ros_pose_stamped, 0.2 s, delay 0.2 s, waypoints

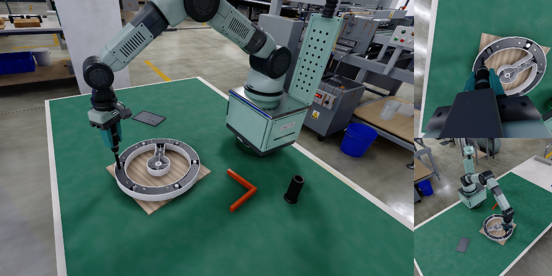R 591 -68 169, 0 0 -100, -81 -59 0, 29. Camera 659 572 616, -45 -68 -58, -85 52 6
pose: {position: {x: 0.5909, y: -0.0678, z: 0.1693}, orientation: {x: 0.892, y: -0.452, z: 0.000, w: 0.000}}
gripper: {position: 0.0290}

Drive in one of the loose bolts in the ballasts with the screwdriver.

pose: {position: {x: 0.5905, y: -0.0682, z: 0.1669}, orientation: {x: 0.892, y: -0.452, z: 0.001, w: 0.000}}
gripper: {position: 0.0000}
